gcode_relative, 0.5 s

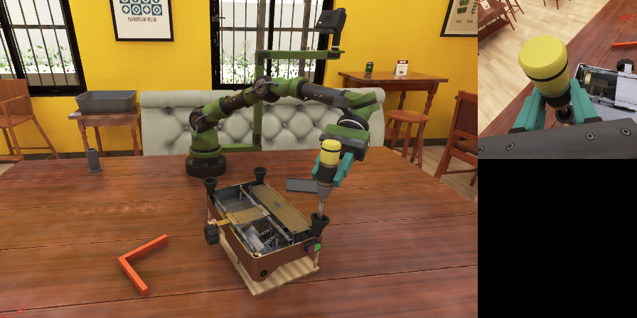R 571 249 254, 59 -59 -55, -71 -70 0, 37. Camera 1075 -6 535, -90 12 -42, 13 99 1

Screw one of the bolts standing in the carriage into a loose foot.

G91 G1 X-1.0 Y0.1 Z-4.8 A0.0 B0.0 C0.0 S27.6
